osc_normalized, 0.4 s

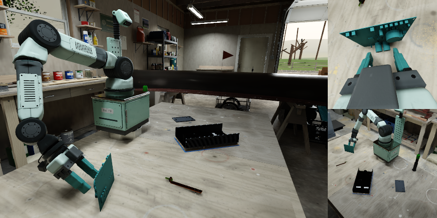R 199 -452 49, 62 28 -73, 41 -91 0, 61. Camera 613 -800 418, -40 88 -26, 91 42 1

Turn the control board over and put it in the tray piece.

[0.115, 0.049, -0.127, 0.000, 0.000, 0.000, -0.30]
